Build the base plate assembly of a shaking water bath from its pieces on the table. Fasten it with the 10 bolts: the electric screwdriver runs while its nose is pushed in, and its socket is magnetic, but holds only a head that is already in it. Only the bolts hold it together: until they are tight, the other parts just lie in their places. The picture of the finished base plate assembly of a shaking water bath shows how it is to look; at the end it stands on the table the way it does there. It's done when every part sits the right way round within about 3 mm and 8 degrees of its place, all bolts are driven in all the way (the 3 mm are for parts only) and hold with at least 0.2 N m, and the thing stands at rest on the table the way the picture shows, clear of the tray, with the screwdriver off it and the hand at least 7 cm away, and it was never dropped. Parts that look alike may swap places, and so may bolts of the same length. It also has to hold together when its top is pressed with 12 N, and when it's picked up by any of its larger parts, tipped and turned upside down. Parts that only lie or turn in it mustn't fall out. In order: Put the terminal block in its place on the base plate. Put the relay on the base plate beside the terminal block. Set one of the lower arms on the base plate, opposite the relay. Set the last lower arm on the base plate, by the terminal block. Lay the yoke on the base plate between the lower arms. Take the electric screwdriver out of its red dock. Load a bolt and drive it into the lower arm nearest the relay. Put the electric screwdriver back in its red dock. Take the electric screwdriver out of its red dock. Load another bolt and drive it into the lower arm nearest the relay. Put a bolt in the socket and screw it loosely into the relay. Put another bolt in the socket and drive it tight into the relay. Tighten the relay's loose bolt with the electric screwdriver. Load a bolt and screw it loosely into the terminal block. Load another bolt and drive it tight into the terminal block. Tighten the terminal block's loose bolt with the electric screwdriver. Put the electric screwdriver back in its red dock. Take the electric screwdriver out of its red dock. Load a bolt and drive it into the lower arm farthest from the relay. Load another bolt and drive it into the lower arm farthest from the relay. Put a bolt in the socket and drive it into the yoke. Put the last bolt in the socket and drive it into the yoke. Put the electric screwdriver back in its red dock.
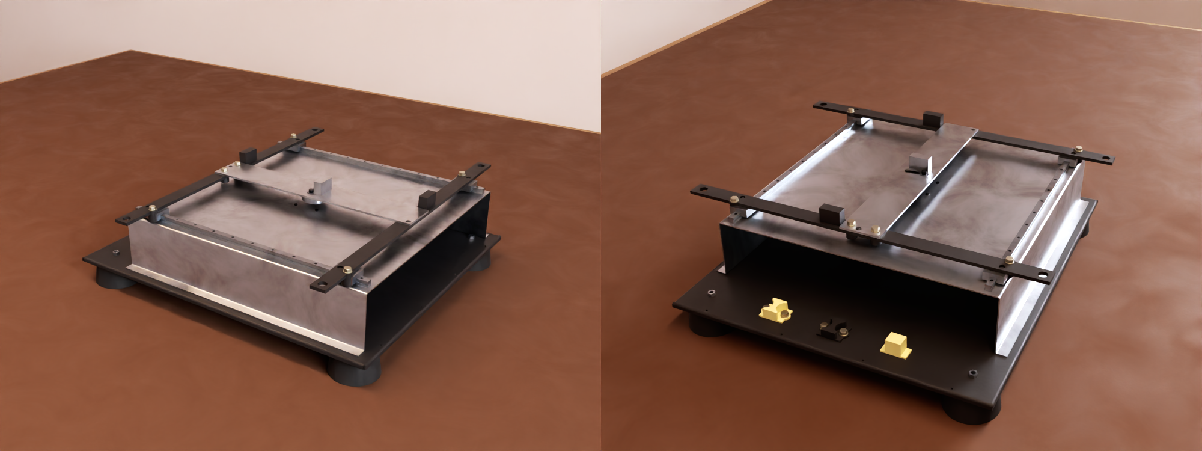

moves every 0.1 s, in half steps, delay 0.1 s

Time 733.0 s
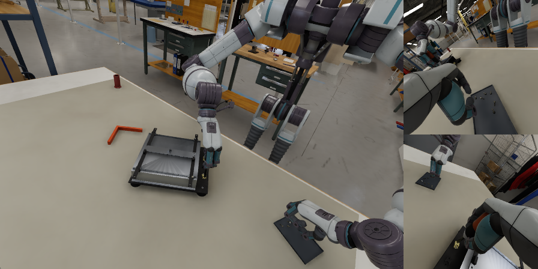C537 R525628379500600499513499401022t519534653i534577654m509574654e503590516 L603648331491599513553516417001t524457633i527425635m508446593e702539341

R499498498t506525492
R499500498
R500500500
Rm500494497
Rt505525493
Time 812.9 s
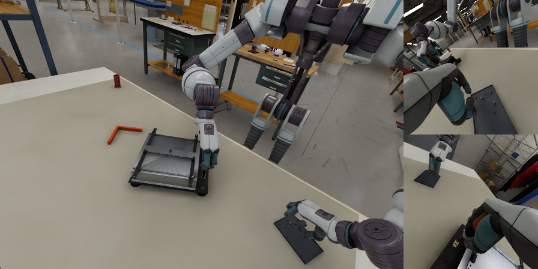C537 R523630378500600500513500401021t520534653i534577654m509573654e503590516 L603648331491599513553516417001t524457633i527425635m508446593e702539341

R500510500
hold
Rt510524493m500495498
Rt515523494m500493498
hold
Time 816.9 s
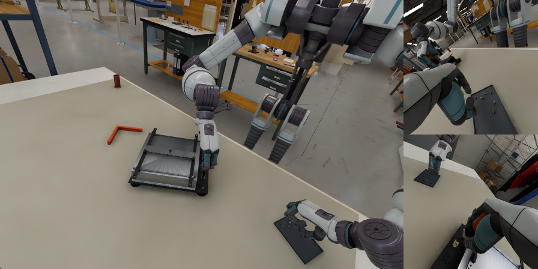C537 R523631378499600500512500401021t521533653i534577654m509573654e503590516 L603648331491599513553516417001t524457633i527425635m508446593e702539341

hold
hold
hold
hold
hold
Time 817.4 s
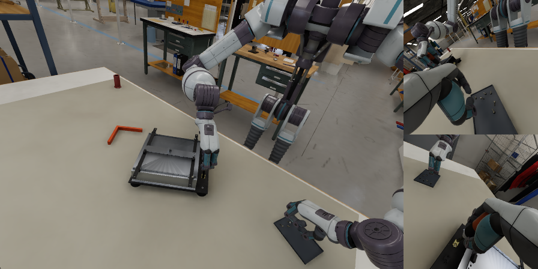C537 R523631378499600500512500401021t521533653i534577654m509573654e503590516 L603648331491599513553516417001t524457633i527425635m508446593e702539341

hold
hold
R500506500
R500500500
R500496500
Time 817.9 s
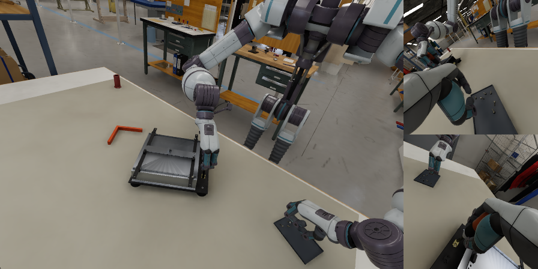C537 R523630378499600500513500401021t521533653i534577654m509573654e503590516 L603648331491599513553516417001t524457633i527425635m508446593e702539341

R500490500
R499486506
R500480513
R502482519
R501494520
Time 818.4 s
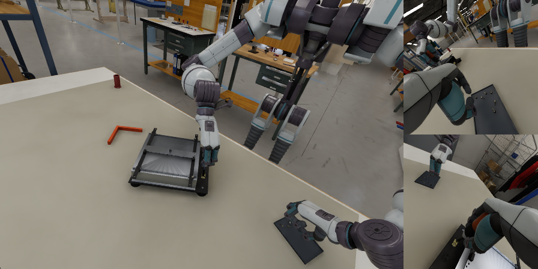C537 R523627380499600500513500401021t521534653i534578654m509573654e502589517 L603647330491599513553516417001t524457633i527425635m508446593e702539341

R498502514
R499506506t504524493
R501506502
R500504500
R500504500
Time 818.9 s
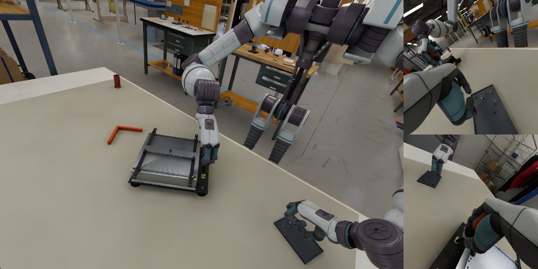C537 R523628383499600500513500401021t521534653i534578654m509573654e502589520 L603648330491599513553516417001t524457633i527425635m508446593e702539341

R501504502
R501504502
hold
hold
hold
hold
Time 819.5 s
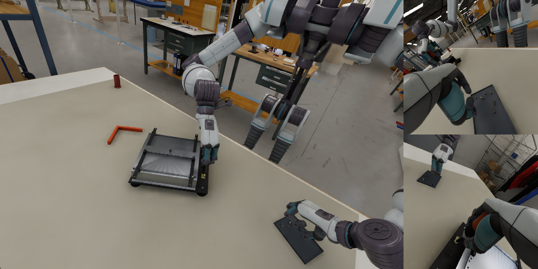C537 R523628383499600500512500401021t521534653i534578654m509573654e502589520 L603648331491599513553516417001t524457633i527425635m508446593e702539341

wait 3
R497502500
R499500498
R502500499
R503502500
R503502503
R501500504
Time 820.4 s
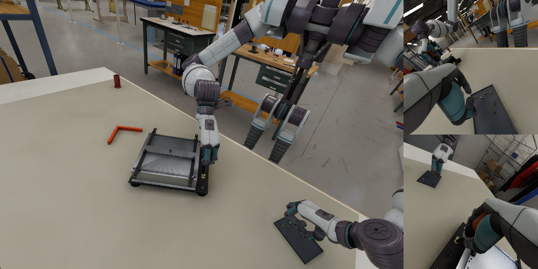C537 R523628382499600500512500401021t521534653i534578654m509573654e502589519 L603648330491599513553516417001t524457633i527425635m508446593e702539341

R497500503
hold
R496498498
hold
R500498497
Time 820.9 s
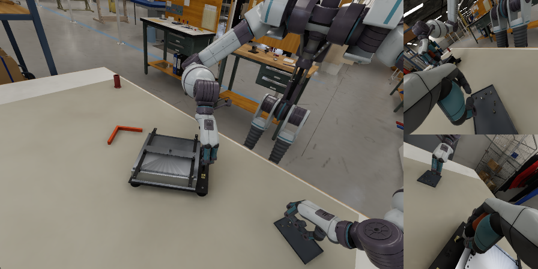C537 R523629383499600500512500401021t521534653i534577654m509573654e502589520 L603648330491599513553516417001t524457633i527425635m508446593e702539341

R502498496
R503498497
R504498499
R503498503
hold
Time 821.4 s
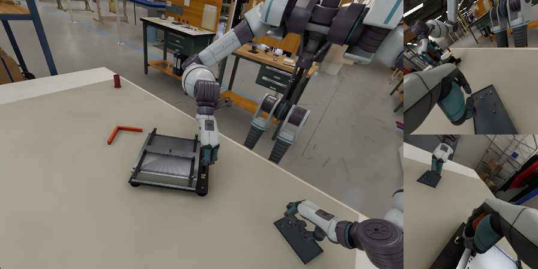C537 R523628382499600500513500401021t521534653i534578654m509573654e502589519 L603648330491599513553516417001t524457633i527425635m508446593e702539341

R500498503
R498498501
hold
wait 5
R500500500
R500502500
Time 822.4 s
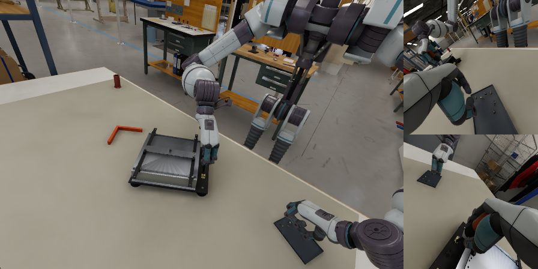C537 R523628383499600500512500401021t521534653i534578654m509573654e502589520 L603648331491599513553516417001t524457633i527425635m508446593e702539341

R500502500
R500502500
R500504500
R500506500
hold
R500506500
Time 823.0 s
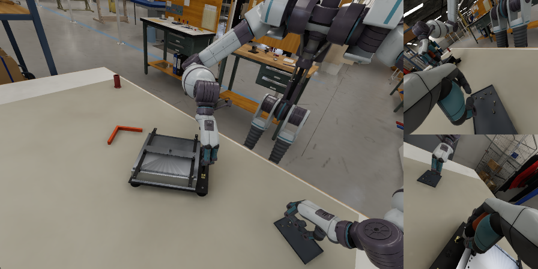C537 R523629383499600500512500401021t521534653i534577654m509573654e502589520 L603648331491599513553516417001t524457633i527425635m508446593e702539341

R500506500
hold
R500506500
R500506500
hold
R503506500
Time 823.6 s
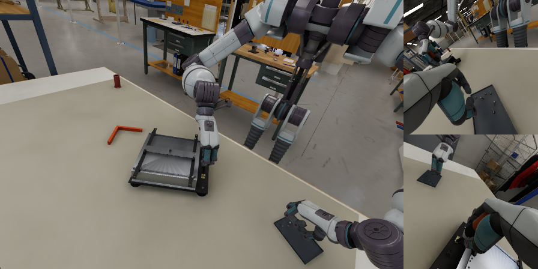C537 R523629383499600500512500401021t520534653i534577654m509573654e503589520 L603648331491599513553516417001t524457633i527425635m508446593e702539341

hold
R500502503
hold
R498504501
R497506500
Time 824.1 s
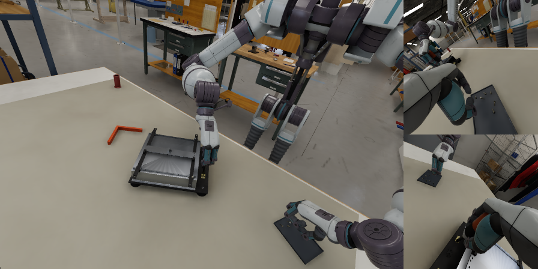C537 R523630383499600500513500401021t521534653i534578654m509573654e503589520 L603648331491599513553516417001t524457633i527425635m508446593e702539341

hold
R499504498
hold
R500506500
hold
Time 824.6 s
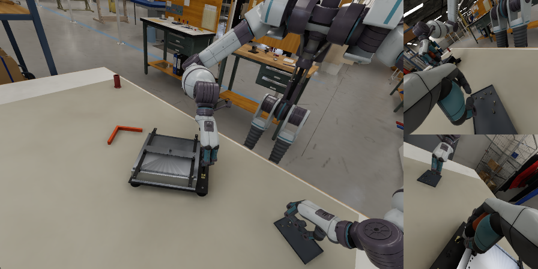C537 R523630383500600500513500401021t521534653i534577654m509573654e503589520 L603648331491599513553516417001t524457633i527425635m508446593e702539341

hold
hold
hold
hold
hold
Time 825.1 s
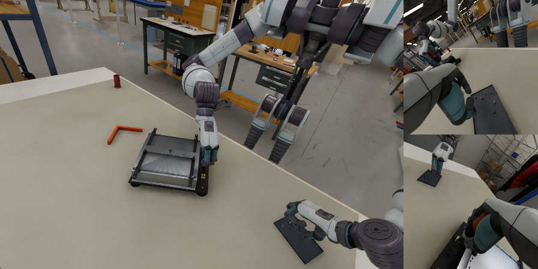C537 R523630383499600500513500401021t521534653i534577654m509573654e503589520 L603648331491599513553516417001t524457633i527425635m508446593e702539341

hold
hold
R500506500
R498508501
hold
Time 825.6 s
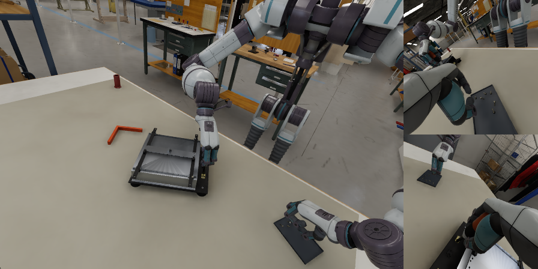C537 R523630383499600500513500401021t521534653i534577654m509573654e503590520 L603648331491599513553516417001t524457633i527425635m508446593e702539341

hold
hold
hold
R500506500
R500508500
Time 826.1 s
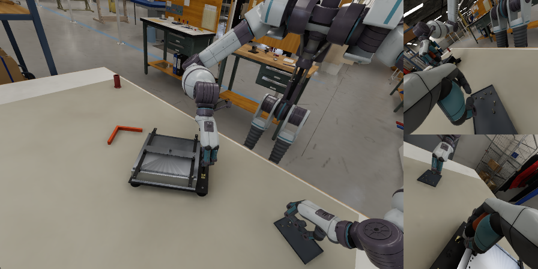C537 R523630383500600500513500401021t521534653i534577654m509573654e503590520 L603648331491599513553516417001t524457633i527425635m508446593e702539341

hold
hold
hold
hold
Rt509524494
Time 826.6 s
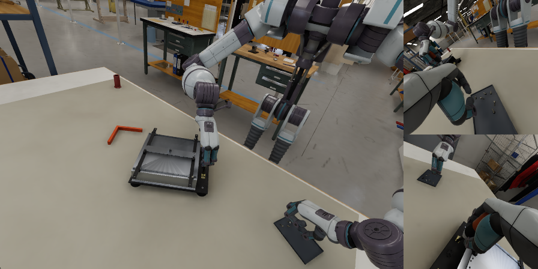C537 R523630383499600500513500401021t517534653i534577654m510574654e503590520 L603648331491599513553516417001t524457633i527425635m508446593e702539341

Rt514523494m499493497
Rm499494498
R498508501m500496498
Rm500497499
Rt506524493
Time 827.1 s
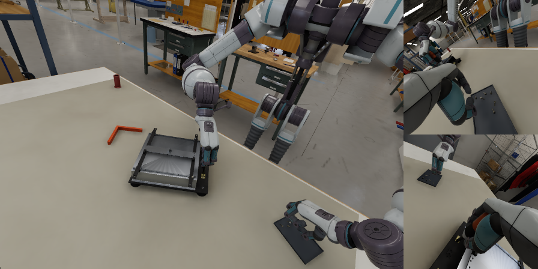C537 R523630383499600500513500401021t521533653i534577654m509573654e503590520 L603648331491599513553516417001t524457633i527425635m508446593e702539341

hold
R500508500
hold
hold
hold
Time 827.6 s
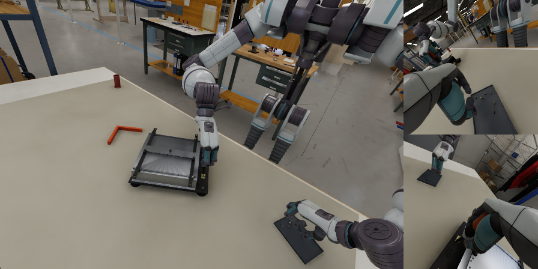C537 R523631383499600500513500401021t521533653i534577654m509573654e503590520 L603648331491599513553516417001t524457633i527425635m508446593e702539341

hold
hold
hold
hold
hold
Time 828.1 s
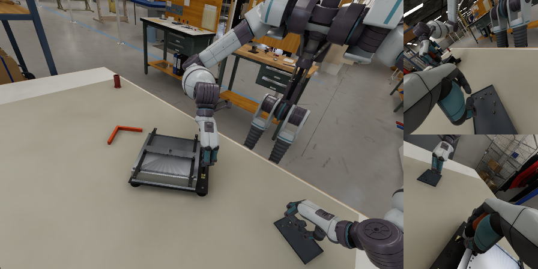C537 R523631383499600500513500401021t521533653i534577654m509573654e503590520 L603648331491599513553516417001t524457633i527425635m508446593e702539341

hold
hold
hold
hold
hold
